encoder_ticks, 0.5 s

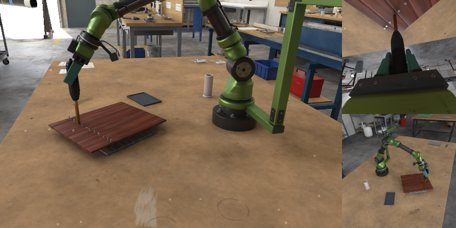R joints 10 28 11 85 -17 41 -8, 581 -15 197, 53 1 -85, 0 100 1, 38. Camera 472 911 459, -22 -89 -40, -97 23 2
2163,2367,2176,3019,1850,2509,1961,38

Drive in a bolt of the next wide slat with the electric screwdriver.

2157,2373,2171,3019,1843,2507,1968,0
